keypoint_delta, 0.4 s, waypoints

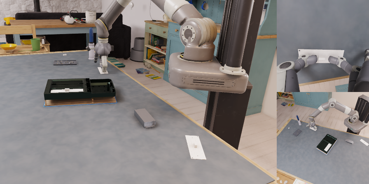R -202 483 1558, -2 100 7, -28 -7 96, 31, tips 0 -28 157, 30 125 157, 0 26 160, -30 125 157. Base. Camera 490, 2 37 93, 100 -5 0

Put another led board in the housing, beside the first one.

R500500500496499513504501487t500506500i500500500m500491499r500500500
